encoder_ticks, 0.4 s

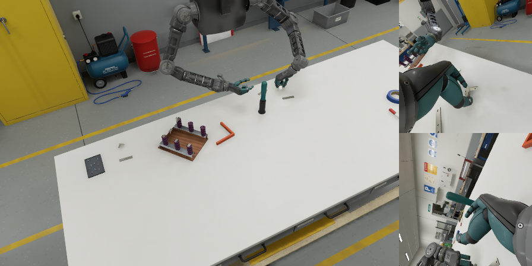R joints 13 35 -75 98 63 33 69, 367 56 149, 10 97 23, 99 -7 -16, 32, tips 15 14 124, 15 79 125, 7 44 74, -10 41 66. L joints -5 52 -20 98 85 -77 -97, 328 311 21, -1 0 -100, 29 96 0, 16, tips 15 -25 124, 16 -68 126, 6 -44 74, -10 -40 66. Torso joints 423. Base. Camera 1788 -666 1340, -68 17 -71, 32 94 -8
2197,2448,1195,3164,2762,2425,2828,32,15,14,124,15,79,125,7,44,74,-10,41,66,1990,2635,1824,3166,3016,1172,947,16,15,-25,124,16,-68,126,6,-44,74,-10,-40,66,423,0,0,2048

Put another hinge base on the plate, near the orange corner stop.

2196,2448,1195,3164,2763,2424,2827,32,15,15,124,15,79,125,7,43,73,-10,41,66,1990,2635,1824,3166,3016,1172,947,6,15,-32,124,15,-59,126,6,-44,73,-10,-41,66,423,0,0,2048
